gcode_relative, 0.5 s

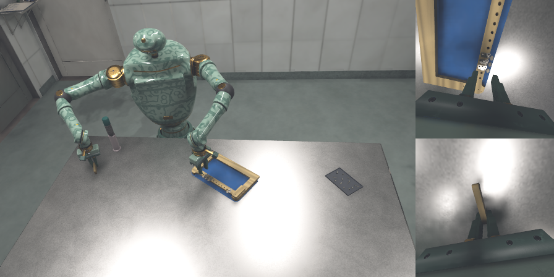R 433 -415 13, 0 1 -100, 25 -97 -1, 10. L 623 193 76, 0 2 -100, 71 -70 -2, 31. Base. Camera 1756 280 1282, -75 -3 -66, 6 99 -11

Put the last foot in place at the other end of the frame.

T1 G91 G1 X0.0 Y0.4 Z11.1 A0.0 B0.0 C0.0 S0.1
T2 G91 G1 X-7.2 Y-16.0 Z3.5 A-2.2 B-1.5 C-1.2 S45.9
